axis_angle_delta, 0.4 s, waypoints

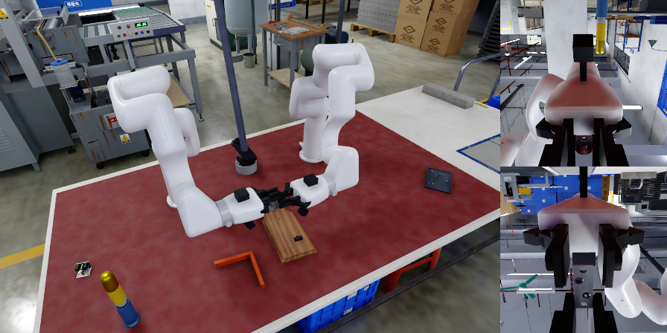R 442 -92 226, 0 100 0, -100 0 2, 12. L 441 -49 188, 0 -100 2, 100 0 -1, 25. Camera 1057 -404 858, -74 30 -60, 41 91 -6

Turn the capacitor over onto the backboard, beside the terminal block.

right position: 0.0 0.0 0.0; gripper: 0.0
left position: 0.0 0.0 0.0; gripper: 0.0
